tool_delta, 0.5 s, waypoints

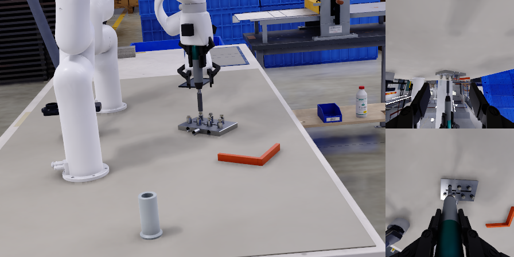R -13 368 1901, -1 100 -1, 83 1 -56, 30. L -10 500 2151, 2 64 -77, 100 0 2, 70. Camera 588, -2 30 95, 100 7 0

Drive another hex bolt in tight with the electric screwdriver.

R500499504500500500470 L500500500
